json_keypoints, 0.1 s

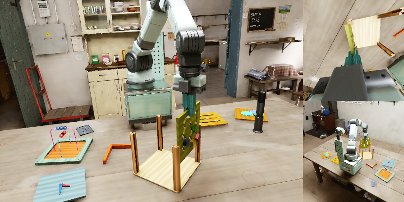R 512 77 270, 0 -1 -100, -70 -72 1, 7. Camera 1130 -139 536, -94 14 -33, 16 98 -6
{"arm": {"points": [512.2, 77.9, 390.1, 521.2, 86.1, 270.0, 502.7, 67.0, 270.2]}}

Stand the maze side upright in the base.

{"arm": {"points": [511.9, 77.7, 352.1, 518.8, 83.7, 232.0, 504.9, 69.3, 232.2]}}
